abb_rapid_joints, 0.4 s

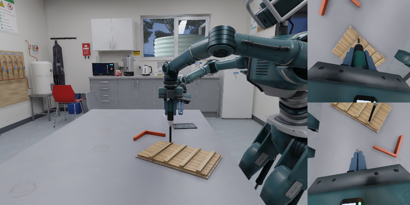R joints 78 60 -98 100 -65 49 -81, 453 -185 126, 5 61 -79, 96 20 21, 2. L joints 102 8 -115 74 -71 71 -31, 515 19 175, 0 0 -100, -100 1 0, 30. Torso joints 402. Base. Camera 529 948 404, 7 -98 -19, -100 -7 -1
T_ROB_R: MoveAbsJ [78.4,60.2,-98.2,100.2,-65.3,49.3,-80.8], vmax, fine, tool0;
T_ROB_R: g_MoveTo 1.5;
T_ROB_L: MoveAbsJ [101.8,8.4,-115.1,73.6,-71.2,71.3,-31.0], vmax, fine, tool0;
T_ROB_L: g_MoveTo 30.5;
Set_torso [402.2];
Set_base [0.0,0.0,0.0];

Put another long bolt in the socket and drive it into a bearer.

T_ROB_R: MoveAbsJ [78.4,60.2,-98.2,100.1,-65.2,49.3,-80.8], vmax, fine, tool0;
T_ROB_R: g_MoveTo 0.0;
T_ROB_L: MoveAbsJ [101.8,8.7,-115.0,73.9,-71.2,71.2,-31.2], vmax, fine, tool0;
T_ROB_L: g_MoveTo 0.0;
